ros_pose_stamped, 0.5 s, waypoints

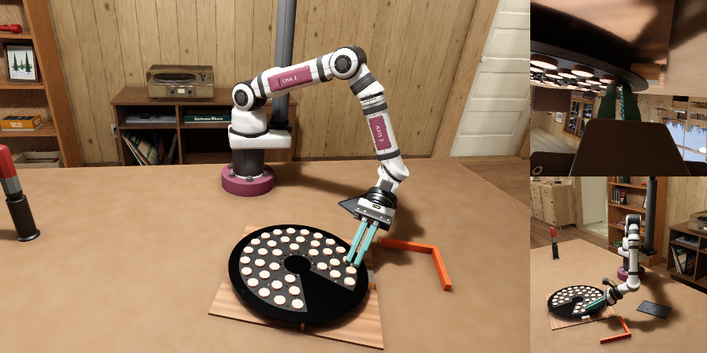R 438 178 46, 62 -58 -53, 65 75 -6, 6. Camera 951 -117 520, -88 16 -46, 16 99 4
pose: {position: {x: 0.4379, y: 0.1779, z: 0.0465}, orientation: {x: 0.292, y: 0.825, z: -0.193, w: 0.444}}
gripper: {position: 0.0061}

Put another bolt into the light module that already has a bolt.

gripper: {position: 0.0211}
